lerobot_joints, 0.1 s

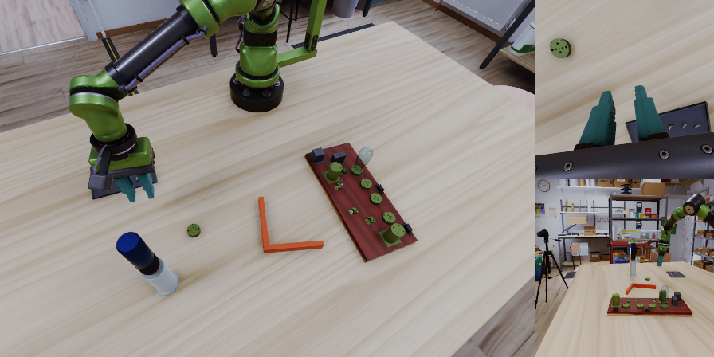R joints 27 47 -53 90 28 73 83, 249 -423 85, 12 -4 -99, -29 -96 0, 26. Camera 622 -380 588, -45 34 -83, 52 85 7
{"j1.pos": 26.7, "j2.pos": 46.6, "j3.pos": -53.2, "j4.pos": 90.0, "j5.pos": 28.0, "j6.pos": 73.1, "j7.pos": 83.3, "grip.pos": 28}

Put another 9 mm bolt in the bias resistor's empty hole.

{"j1.pos": 31.7, "j2.pos": 48.8, "j3.pos": -54.1, "j4.pos": 89.9, "j5.pos": 31.5, "j6.pos": 72.2, "j7.pos": 85.5, "grip.pos": 28}
